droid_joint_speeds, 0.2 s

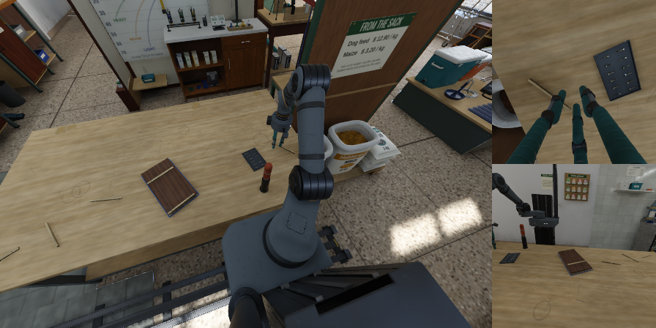R joints 42 -28 43 99 -11 45 -57, 557 -198 85, 0 1 -100, -52 85 1, 34. Torso joints 740. Base. Camera 8 148 802, 54 -16 -83, -29 -96 0

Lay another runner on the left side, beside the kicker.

[0.11, 0.27, 0.33, -0.66, -0.06, 0.39, -0.94, 0.73, 0.000, 0.000, 0.000, 0.00]
